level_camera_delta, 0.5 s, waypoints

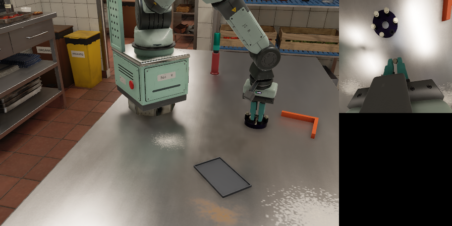R 288 466 880, 8 98 17, 90 0 -43, 13. Camera 1318, 0 46 89, 100 0 0

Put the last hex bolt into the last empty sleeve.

R536506571524523486487
